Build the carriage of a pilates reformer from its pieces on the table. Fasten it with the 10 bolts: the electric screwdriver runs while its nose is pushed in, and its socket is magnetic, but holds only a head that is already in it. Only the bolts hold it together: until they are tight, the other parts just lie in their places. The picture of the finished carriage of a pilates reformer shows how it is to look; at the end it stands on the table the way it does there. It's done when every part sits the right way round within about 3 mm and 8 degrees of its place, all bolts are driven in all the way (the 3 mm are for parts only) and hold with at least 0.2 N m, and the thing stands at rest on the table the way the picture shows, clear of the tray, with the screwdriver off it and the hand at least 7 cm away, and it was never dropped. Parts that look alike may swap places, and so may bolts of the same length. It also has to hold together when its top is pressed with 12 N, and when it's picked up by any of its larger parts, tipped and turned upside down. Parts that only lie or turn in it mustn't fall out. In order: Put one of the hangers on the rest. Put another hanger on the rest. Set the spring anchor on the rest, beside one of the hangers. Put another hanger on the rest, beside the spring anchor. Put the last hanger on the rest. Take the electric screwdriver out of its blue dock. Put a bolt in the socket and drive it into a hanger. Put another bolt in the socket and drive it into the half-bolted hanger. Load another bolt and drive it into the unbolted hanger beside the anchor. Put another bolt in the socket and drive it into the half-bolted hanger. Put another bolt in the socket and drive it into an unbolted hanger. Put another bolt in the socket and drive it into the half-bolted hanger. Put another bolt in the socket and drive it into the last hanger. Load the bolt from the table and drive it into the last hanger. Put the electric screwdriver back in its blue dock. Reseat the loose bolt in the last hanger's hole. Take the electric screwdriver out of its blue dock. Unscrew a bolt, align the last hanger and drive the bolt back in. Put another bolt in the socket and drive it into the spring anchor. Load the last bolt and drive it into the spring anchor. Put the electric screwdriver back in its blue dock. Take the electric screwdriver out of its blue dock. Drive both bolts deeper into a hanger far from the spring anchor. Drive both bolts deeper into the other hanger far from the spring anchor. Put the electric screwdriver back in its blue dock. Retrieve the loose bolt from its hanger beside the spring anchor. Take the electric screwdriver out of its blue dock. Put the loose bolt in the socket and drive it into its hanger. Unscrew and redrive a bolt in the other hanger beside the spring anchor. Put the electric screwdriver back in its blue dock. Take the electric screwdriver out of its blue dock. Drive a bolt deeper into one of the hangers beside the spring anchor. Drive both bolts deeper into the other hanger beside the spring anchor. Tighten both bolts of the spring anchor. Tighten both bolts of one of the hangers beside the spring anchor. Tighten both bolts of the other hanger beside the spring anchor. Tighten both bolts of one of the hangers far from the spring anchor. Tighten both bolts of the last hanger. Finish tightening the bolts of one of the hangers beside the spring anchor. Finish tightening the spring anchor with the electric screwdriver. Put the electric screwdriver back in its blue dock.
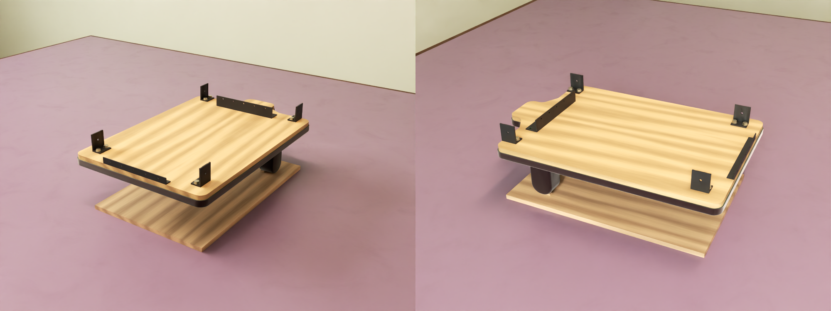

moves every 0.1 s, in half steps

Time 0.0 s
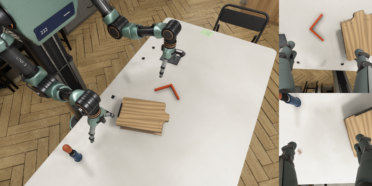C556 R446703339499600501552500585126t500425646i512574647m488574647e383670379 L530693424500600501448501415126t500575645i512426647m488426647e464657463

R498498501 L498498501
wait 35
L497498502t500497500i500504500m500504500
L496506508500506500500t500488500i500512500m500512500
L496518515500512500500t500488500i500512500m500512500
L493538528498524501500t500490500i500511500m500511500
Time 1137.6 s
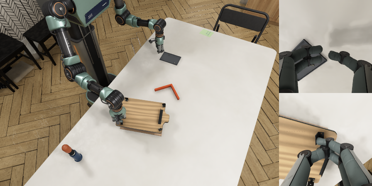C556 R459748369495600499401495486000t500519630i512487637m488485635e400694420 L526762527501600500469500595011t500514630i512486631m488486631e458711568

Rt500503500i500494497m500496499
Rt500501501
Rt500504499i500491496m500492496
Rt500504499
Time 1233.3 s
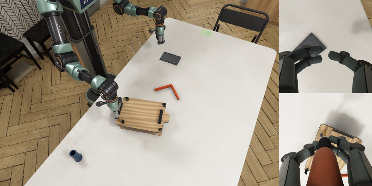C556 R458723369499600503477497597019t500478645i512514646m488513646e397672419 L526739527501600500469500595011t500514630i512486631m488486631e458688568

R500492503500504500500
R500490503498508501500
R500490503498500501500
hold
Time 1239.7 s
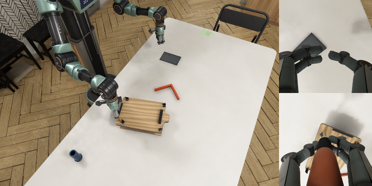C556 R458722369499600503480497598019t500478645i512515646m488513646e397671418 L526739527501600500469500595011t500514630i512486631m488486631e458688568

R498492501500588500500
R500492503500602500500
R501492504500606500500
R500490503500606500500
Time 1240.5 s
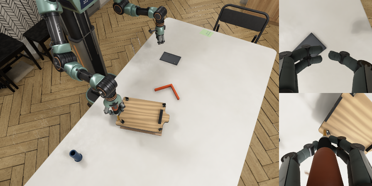C556 R459720369502600501594498535019t500478645i512515646m488513646e396671418 L526739527501600500469500595011t500514630i512486631m488486631e458688568

R498492504500606500500
R500492503500608500500
R500492503500608500500
R500492503500606500500
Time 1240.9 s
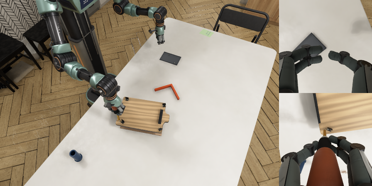C556 R459719369502600499592498462019t500478645i512515646m488513646e396671418 L526739527501600500469500595011t500514630i512486631m488486631e458688568

R498492504500606500500
R497490502500606500500
R497490502500606500500
R498490501500606500500
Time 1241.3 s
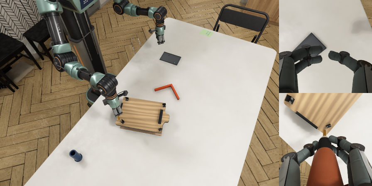C556 R458718369501600498541498409019t500478645i512515646m488513646e396671418 L526739527501600500469500595011t500514630i512486631m488486631e458688568

R498492501500606500500
R497492502500606500500
R498492504500606500500
R498492504500606500500
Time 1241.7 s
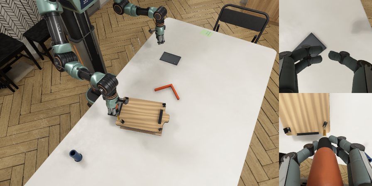C556 R458717369499600498468498405019t500478645i512515646m488513646e397671418 L526739527501600500469500595011t500514630i512486631m488486631e458688568

R498494504500606500500
R498496504500608500500
R500496503498608501500
R500494503498606501500
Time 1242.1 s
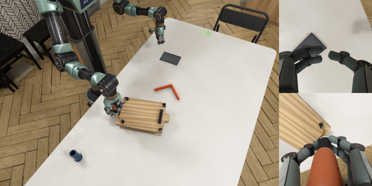C556 R458717369498600499412497452019t500478645i512515646m488513646e397671418 L526739527501600500469500595011t500514630i512486631m488486631e458688568

R500494503500606500500
R498496504500604500500m500473486
R498496504500588500500
R498496504500552500500
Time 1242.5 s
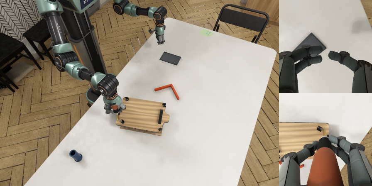C556 R458717369497600501402497521019t500478645i512515646m488513646e398671418 L526739527501600500469500595011t500514630i512486631m488486631e458688568

hold
hold
hold
hold
R500496503499502498500
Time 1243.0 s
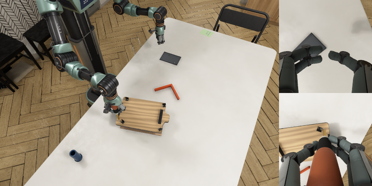C556 R458717369497600501404497528019t500478645i512515646m488513646e398671418 L526739527501600500469500595011t500514630i512486631m488486631e458688568

hold
hold
hold
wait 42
R498500501498500501500
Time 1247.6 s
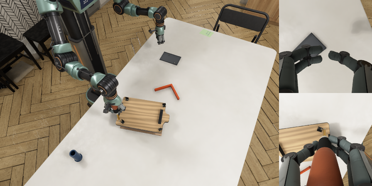C556 R458717369498600501404498529019t500478645i512515646m488513646e397671418 L526739527501600500469500595011t500514630i512486631m488486631e458688568

R498506501
R500512503
R500514503
R498512504
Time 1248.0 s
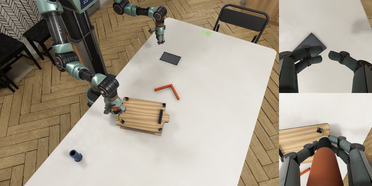C556 R458720369497600500404497529019t500478645i512515646m488513646e398671419 L526739527501600500469500595011t500514630i512486631m488486631e458688568

R498506504
hold
R500496503
hold
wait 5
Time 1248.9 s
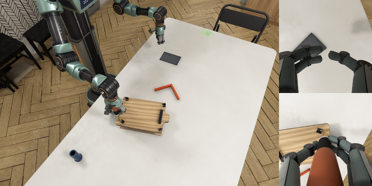C556 R458721369497600500404497529019t500478645i512515646m488513646e398672419 L526739527501600500469500595011t500514630i512486631m488486631e458688568

R500496503501500502500
hold
hold
hold
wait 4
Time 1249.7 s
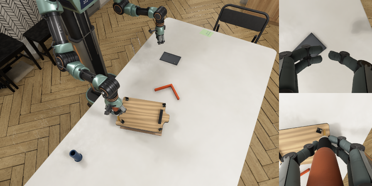C556 R458722369497600501404496529019t500478645i512514646m488513646e399671419 L526739527501600500469500595011t500514630i512486631m488486631e458688568

hold
hold
hold
hold
hold
hold
hold
hold
Ri500475487
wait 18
R498498501499500498500
R498500501
R497502502
hold
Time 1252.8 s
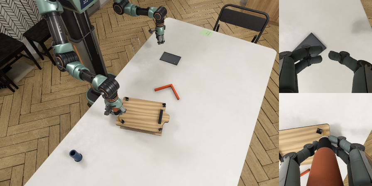C556 R458722369497600500404497529019t500478645i512514646m488513646e398672419 L526739527501600500469500595011t500514630i512486631m488486631e458688568

R498500504
hold
R498498501
R498496501
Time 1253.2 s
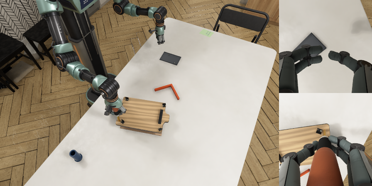C556 R458723369497600501404497529019t500478645i512514646m488513646e398672419 L526739527501600500469500595011t500514630i512486631m488486631e458688568

hold
hold
hold
hold
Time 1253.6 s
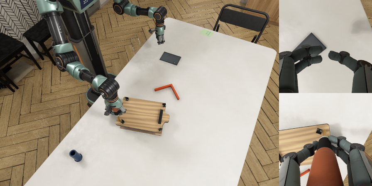C556 R458723369497600501404497529019t500478645i512514646m488513646e398672419 L526739527501600500469500595011t500514630i512486631m488486631e458688568

R498496501500498500500
R500496503500476500500
R500498503500444500500
R500498503499424498500
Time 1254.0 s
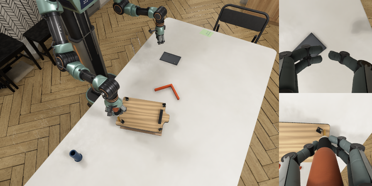C556 R458723369497600500400497504019t500478645i512514646m488513646e398672419 L526739527501600500469500595011t500514630i512486631m488486631e458688568

R497496502499418498500
R497494502500418500500
R498496501500416500500
R500496503500414500500
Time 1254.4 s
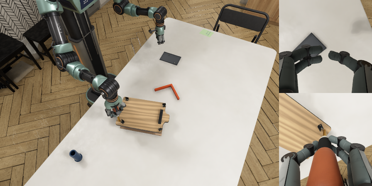C556 R458723369498600499414498449019t500478645i512514646m488513646e398672419 L526739527501600500469500595011t500514630i512486631m488486631e458688568

R500496503499416498500
R500496503499440498500
R497496502500472500500
hold
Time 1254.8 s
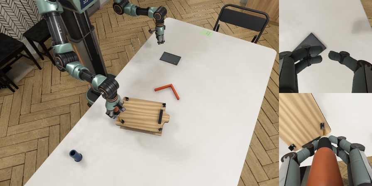C556 R458723369499600498437498422019t500478645i512514646m488513646e397672420 L526739527501600500469500595011t500514630i512486631m488486631e458688568

R500496503
hold
R500496503500496500500
R500498503500464500500
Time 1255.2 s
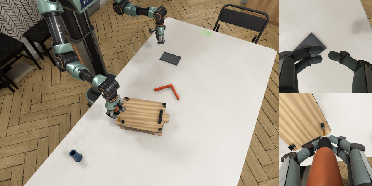C556 R458723369499600498440498420019t500478645i512514646m488513646e397672420 L526739527501600500469500595011t500514630i512486631m488486631e458688568

R500498503500428500500
R500498503500406500500
R498498501500400500500
R498498501502398499500
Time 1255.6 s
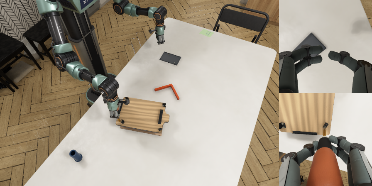C556 R458723369500600497501497400019t500478645i512514646m488513646e397672420 L526739527501600500469500595011t500514630i512486631m488486631e458688568

R498496501502400499500
R500496503500398500500
R500496503500404500500
R500496503500434500500
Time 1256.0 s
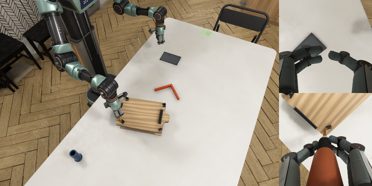C556 R458723369502600498564498423019t500478645i512514646m488513646e396672420 L526739527501600500469500595011t500514630i512486631m488486631e458688568

hold
hold
hold
hold
R498496504500488500500
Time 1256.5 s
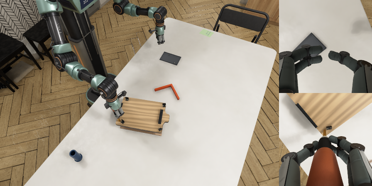C556 R459723369502600499569498427019t500478645i512514646m488513646e396672419 L526739527501600500469500595011t500514630i512486631m488486631e458688568

R498498504500452500500
R500498503500418500500
R500498503501402502500
R500498503501398502500
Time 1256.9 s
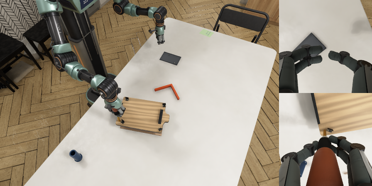C556 R459723369502600500597498475019t500478645i512515646m488513646e396672419 L526739527501600500469500595011t500514630i512486631m488486631e458688568

R498498504500400500500
R498498504500398500500
R498498504500400500500
R497498502501410502500
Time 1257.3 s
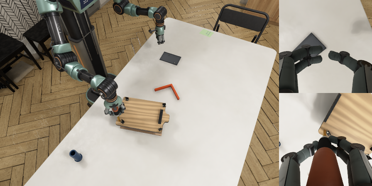C556 R459723369502600501590498544019t500478645i512514646m488513646e396672419 L526739527501600500469500595011t500514630i512486631m488486631e458688568

R497496502501446502500t500531484m500474486
hold
R497498502500498500500
hold
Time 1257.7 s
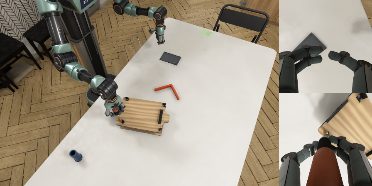C556 R459723369502600502582497558019t500478645i512514646m488513646e396672419 L526739527501600500469500595011t500514630i512486631m488486631e458688568

hold
hold
R500496503501482502500
R500496503501448502500
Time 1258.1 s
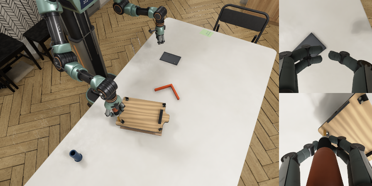C556 R459723369502600502576497564019t500478645i512514646m488513646e396672419 L526739527501600500469500595011t500514630i512486631m488486631e458688568

R498496504500424503500
R498496504498414501500
R498496504500414500500
R498496504500412500500
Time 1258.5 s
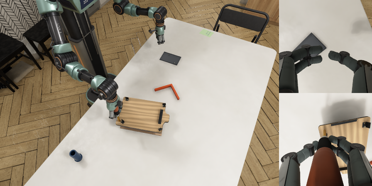C556 R459723369500600502526498596019t500478645i512514646m488513646e396672419 L526739527501600500469500595011t500514630i512486631m488486631e458688568

R498496504500412500500
R498496504500412500500
R497496502501432502500
R498496504500464503500
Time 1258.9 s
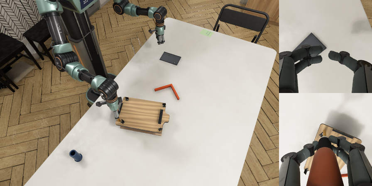C556 R458723369499600503473497596019t500478645i512514646m488513646e397672419 L526739527501600500469500595011t500514630i512486631m488486631e458688568

hold
R500498503500500500500
hold
R497496502
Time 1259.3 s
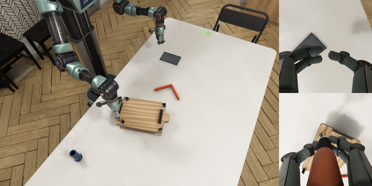C556 R459723369499600502472497596019t500478645i512514646m488513646e397672419 L526739527501600500469500595011t500514630i512486631m488486631e458688568

hold
hold
hold
hold
hold
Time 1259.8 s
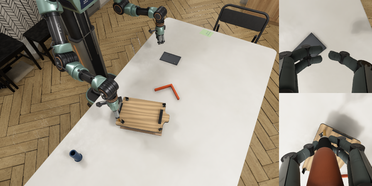C556 R458723370499600502472497596019t500478645i512514646m488513646e397672419 L526739527501600500469500595011t500514630i512486631m488486631e458688568

R498494501500506500500
R498494501500512500500
hold
R500492503500498500500
